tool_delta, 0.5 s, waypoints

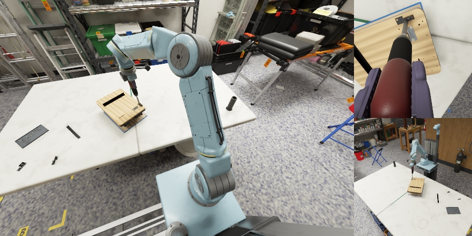R -232 392 536, -3 99 11, 65 11 -76, 34. Base. Camera 672, 0 78 62, 100 0 0

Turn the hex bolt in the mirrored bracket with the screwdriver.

R504499500501497487491
